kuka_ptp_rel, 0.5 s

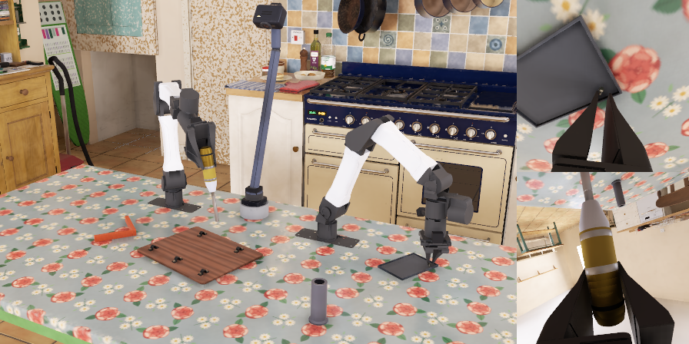R joints 49 -10 104 17 84 2, 331 38 1043, 53 77 -35, -80 59 8, 36. L joints -78 21 101 55 88 -54, 104 640 784, 5 4 -100, -40 91 2, 12. Camera 1764 1012 1600, -83 -47 -32, -49 87 -1

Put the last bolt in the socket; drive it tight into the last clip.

R: GRIP(25.6)
L: PTP_REL {A1 0.00, A2 1.06, A3 0.03, A4 -0.08, A5 0.00, A6 0.02}
